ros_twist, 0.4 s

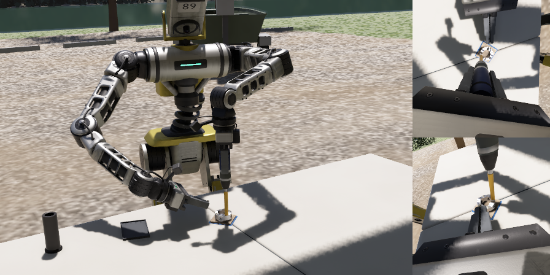R 463 -72 816, 0 90 -44, 100 0 0, 2. L 497 -14 938, 0 0 -100, -94 34 0, 33. Base. Camera 1839 -477 1435, -92 28 -27, 30 95 -3

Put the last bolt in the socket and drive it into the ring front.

right_twist: {linear: {x: 0.003, y: 0.039, z: -0.010}, angular: {x: 0.00, y: 0.00, z: 0.00}}
right_gripper: {position: 0.000}
left_twist: {linear: {x: -0.001, y: 0.000, z: 0.006}, angular: {x: 0.00, y: 0.00, z: 0.00}}
left_gripper: {position: 0.000}
cmd_vel: {linear: {x: 0.000, y: 0.000}, angular: {z: 0.000}}
